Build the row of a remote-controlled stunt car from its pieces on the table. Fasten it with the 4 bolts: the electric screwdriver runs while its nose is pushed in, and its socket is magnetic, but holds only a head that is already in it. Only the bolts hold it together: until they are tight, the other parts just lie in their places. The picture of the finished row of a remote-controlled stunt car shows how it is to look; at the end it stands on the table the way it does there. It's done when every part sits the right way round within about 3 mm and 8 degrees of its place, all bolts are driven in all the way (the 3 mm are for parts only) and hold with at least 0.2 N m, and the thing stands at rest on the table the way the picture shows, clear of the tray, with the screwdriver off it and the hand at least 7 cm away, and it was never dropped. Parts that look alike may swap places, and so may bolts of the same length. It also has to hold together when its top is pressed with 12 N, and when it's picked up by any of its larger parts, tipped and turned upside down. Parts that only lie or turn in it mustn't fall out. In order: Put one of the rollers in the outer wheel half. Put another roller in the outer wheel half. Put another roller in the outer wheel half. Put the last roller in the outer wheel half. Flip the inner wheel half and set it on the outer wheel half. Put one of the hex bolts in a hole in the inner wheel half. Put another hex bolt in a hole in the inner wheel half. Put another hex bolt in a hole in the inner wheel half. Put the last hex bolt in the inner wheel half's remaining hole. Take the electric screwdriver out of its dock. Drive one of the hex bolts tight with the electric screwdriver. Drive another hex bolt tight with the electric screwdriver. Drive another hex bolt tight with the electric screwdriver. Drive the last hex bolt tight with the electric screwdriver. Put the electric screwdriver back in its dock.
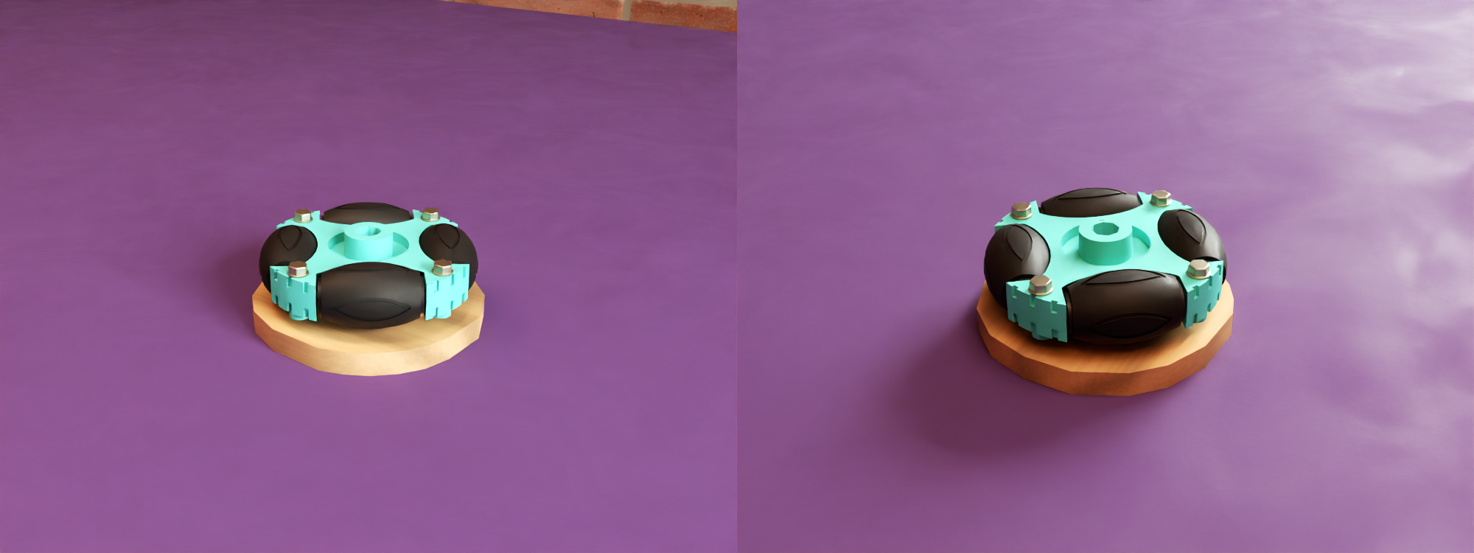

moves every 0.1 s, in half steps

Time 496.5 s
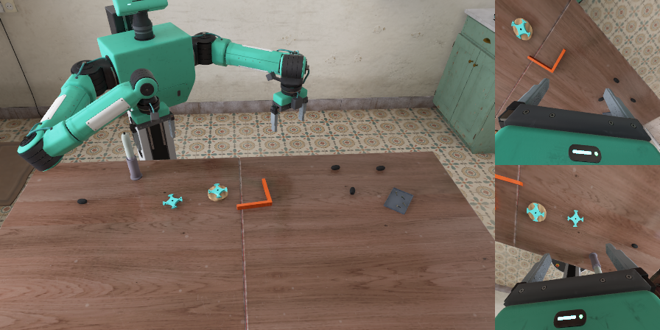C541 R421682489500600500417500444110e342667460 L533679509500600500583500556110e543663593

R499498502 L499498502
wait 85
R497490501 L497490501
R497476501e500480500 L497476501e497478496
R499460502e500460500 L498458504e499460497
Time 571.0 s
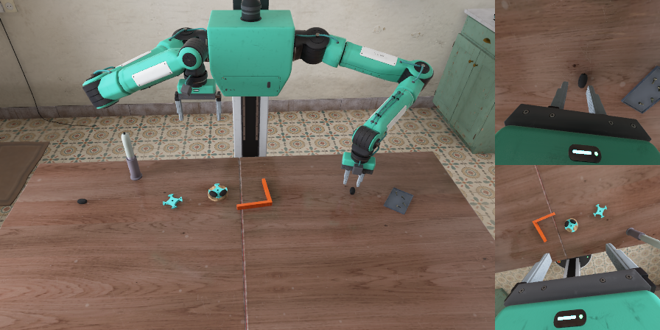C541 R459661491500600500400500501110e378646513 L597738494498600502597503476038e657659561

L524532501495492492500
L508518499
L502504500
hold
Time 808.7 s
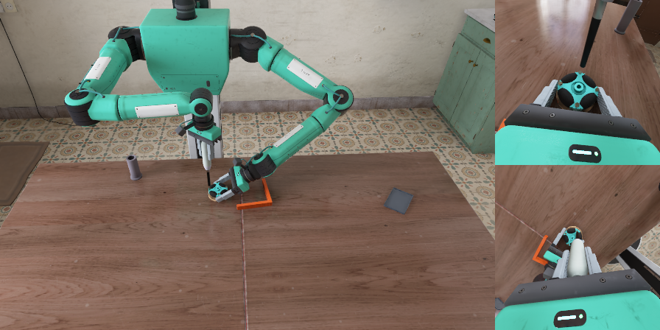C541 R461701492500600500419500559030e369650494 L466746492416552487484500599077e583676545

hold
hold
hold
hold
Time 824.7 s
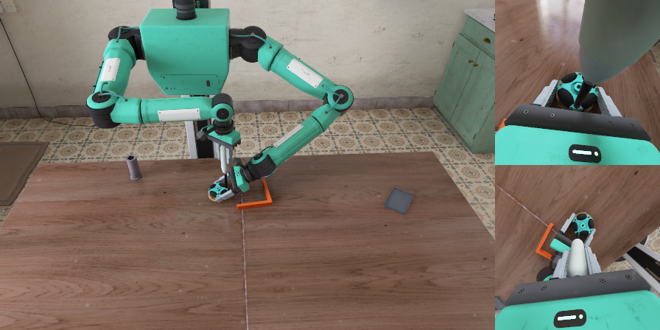C541 R477707494499600499419500559030e384652494 L466746492416552486484500599077e583676545

R498510500
hold
hold
R498510502
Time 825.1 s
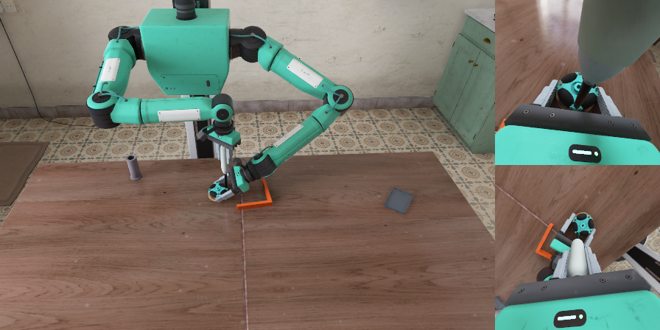C541 R477707494499600500419500559030e385652494 L466746492416552486484500599077e583676545

hold
R498510502
hold
R498512502
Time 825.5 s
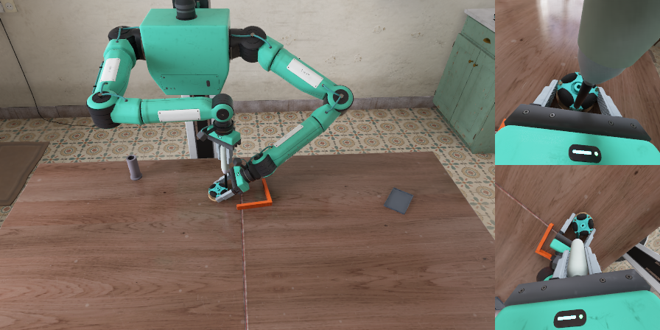C541 R477707494499600500419500559030e385652494 L466746492416552486484500599077e583676545

hold
hold
hold
R500512502
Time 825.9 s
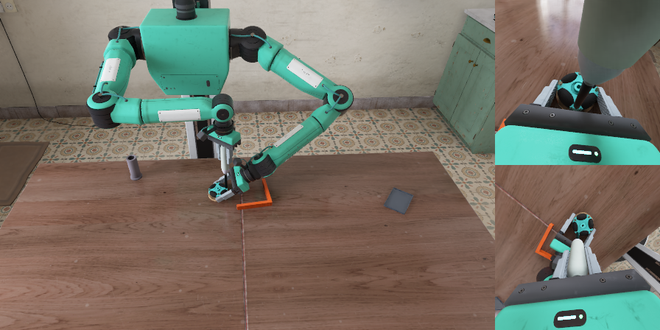C541 R477707494499600499419500559030e385653494 L466746492416552486484500599077e583676545

hold
hold
R498512502
hold
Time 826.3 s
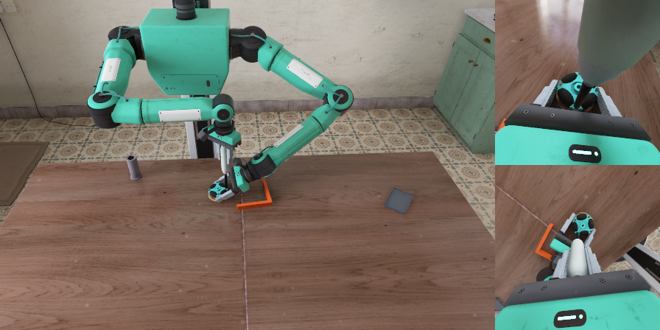C541 R477707494499600499419499559030e385652494 L467746492416552486484500599077e583676545

hold
hold
hold
hold
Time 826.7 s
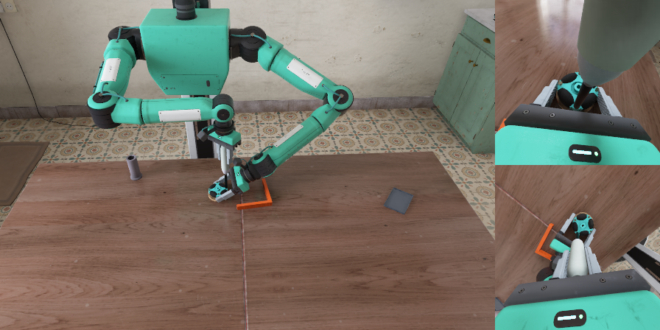C541 R477707494499600499419500559030e385653494 L467746492416552486484500599077e583676545

hold
hold
hold
hold
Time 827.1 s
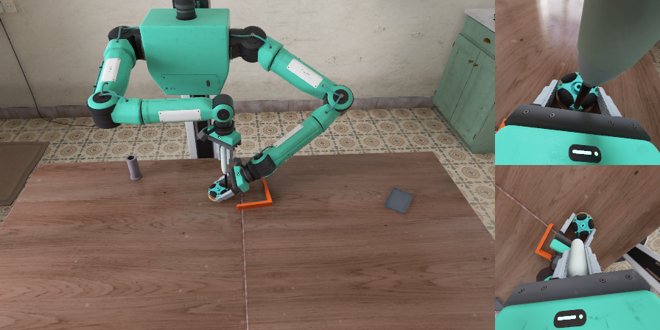C541 R477708494499600499419500559030e385653494 L467746492416552487484500599077e583676545

hold
hold
hold
hold
